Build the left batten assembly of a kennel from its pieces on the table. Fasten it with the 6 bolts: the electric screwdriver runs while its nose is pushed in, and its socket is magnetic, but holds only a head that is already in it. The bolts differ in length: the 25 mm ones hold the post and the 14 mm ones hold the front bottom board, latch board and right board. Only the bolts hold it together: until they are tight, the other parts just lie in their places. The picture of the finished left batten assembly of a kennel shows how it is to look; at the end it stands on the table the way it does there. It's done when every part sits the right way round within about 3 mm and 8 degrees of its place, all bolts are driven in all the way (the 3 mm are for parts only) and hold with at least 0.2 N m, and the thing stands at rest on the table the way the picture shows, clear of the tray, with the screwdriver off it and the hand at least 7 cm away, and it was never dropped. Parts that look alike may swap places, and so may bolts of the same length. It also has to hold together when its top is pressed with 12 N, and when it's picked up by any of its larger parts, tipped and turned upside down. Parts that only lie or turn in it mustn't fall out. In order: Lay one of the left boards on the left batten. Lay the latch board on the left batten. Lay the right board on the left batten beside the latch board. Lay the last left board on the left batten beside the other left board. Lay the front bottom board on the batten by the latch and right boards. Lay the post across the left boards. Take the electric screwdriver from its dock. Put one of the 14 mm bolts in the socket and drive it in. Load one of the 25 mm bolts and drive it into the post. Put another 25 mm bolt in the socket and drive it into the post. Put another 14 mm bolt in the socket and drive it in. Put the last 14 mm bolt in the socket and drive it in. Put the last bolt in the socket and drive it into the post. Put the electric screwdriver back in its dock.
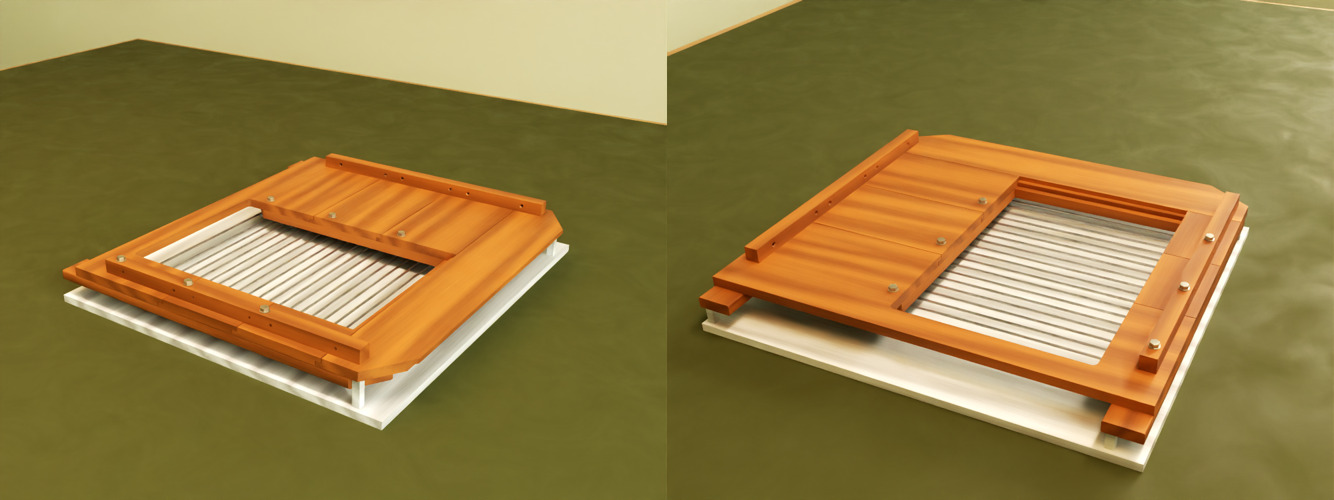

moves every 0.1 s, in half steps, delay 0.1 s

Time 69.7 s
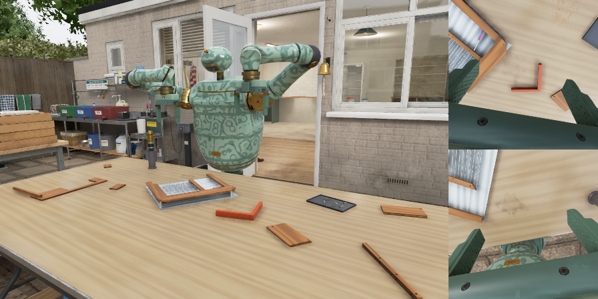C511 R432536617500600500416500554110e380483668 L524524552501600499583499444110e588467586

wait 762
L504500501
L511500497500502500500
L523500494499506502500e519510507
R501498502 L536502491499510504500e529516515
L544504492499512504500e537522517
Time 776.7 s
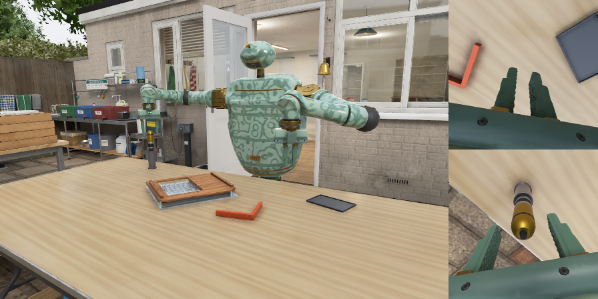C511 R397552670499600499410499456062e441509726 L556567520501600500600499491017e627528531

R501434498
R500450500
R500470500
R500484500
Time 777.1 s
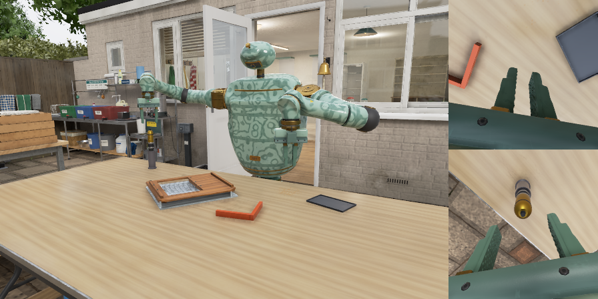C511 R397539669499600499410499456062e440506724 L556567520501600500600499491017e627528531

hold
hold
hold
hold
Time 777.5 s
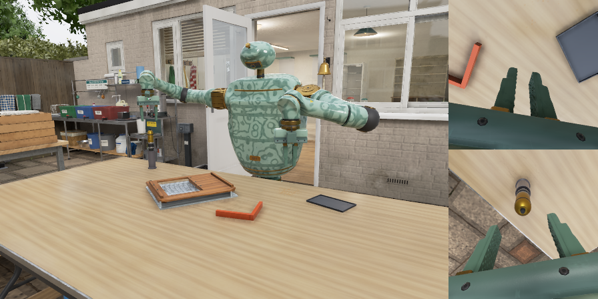C511 R397538669499600500410499456062e439506724 L556567520501600500600499491017e627528531

hold
hold
hold
hold
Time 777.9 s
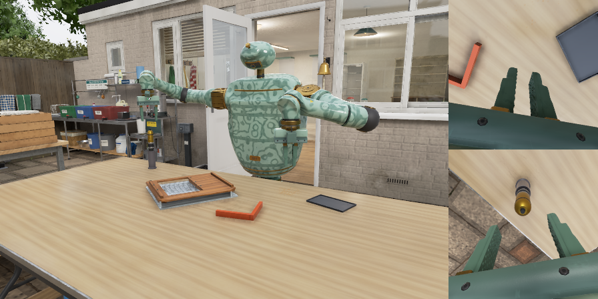C511 R397538669499600500410499456062e439506724 L556567520501600500600499491017e627528531

hold
hold
hold
hold
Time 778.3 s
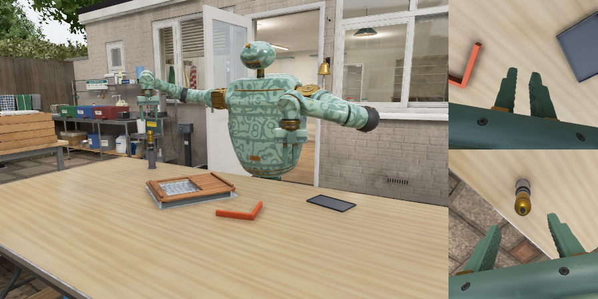C511 R397538669499600500410499456062e439506724 L556567520501600500600499491017e627528531

done
